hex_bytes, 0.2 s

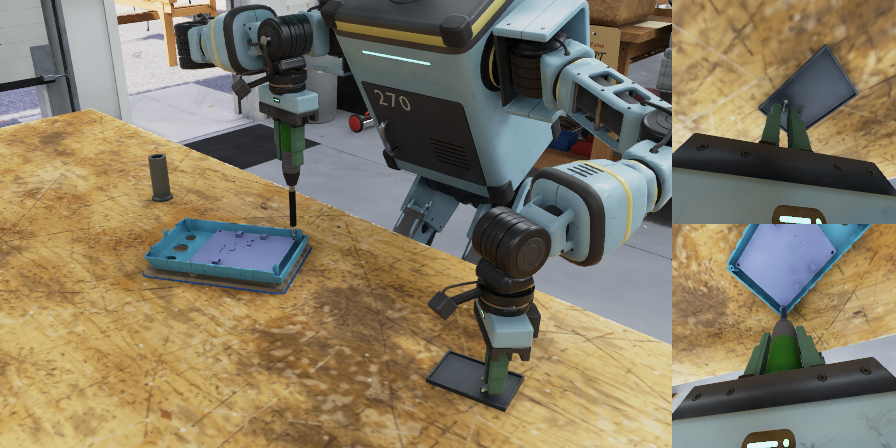R -86 404 1116, 0 100 0, -66 0 75, 34. L 207 573 702, 0 100 0, -1 0 100, 11. Base. Camera 597, 0 44 90, 100 1 0

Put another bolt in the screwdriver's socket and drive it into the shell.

800800800800800800C9380C7FF835800800800E6A800800800
